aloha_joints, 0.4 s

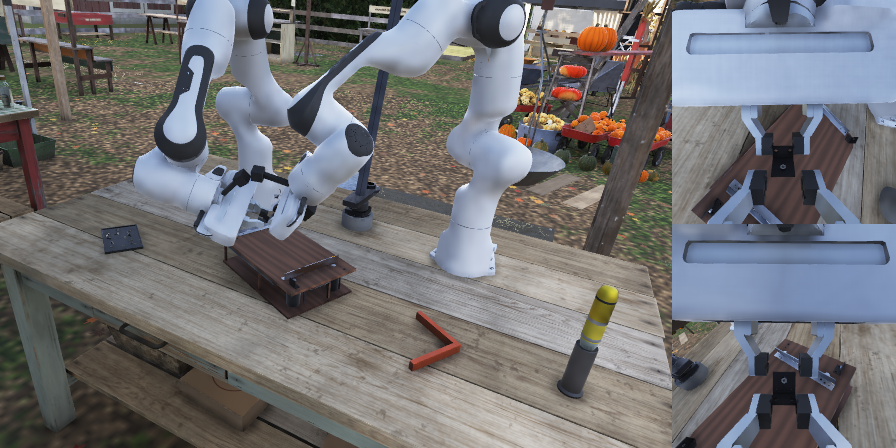R joints 15 21 2 124 72 80 55, 483 -38 199, -43 85 -30, 89 33 -32, 19. L joints 39 6 -3 135 72 36 -87, 475 -3 214, -4 -67 -74, -89 -31 32, 28. Camera 1263 511 648, -82 -38 -43, -45 89 8
[0.686, 0.109, -0.058, 2.349, 1.258, 0.636, -1.526, 0.35, 0.265, 0.372, 0.041, 2.161, 1.252, 1.400, 0.957, 0.24]

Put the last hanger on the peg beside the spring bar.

[0.688, 0.120, -0.054, 2.342, 1.270, 0.630, -1.535, 0.35, 0.265, 0.372, 0.041, 2.161, 1.253, 1.400, 0.957, 0.00]
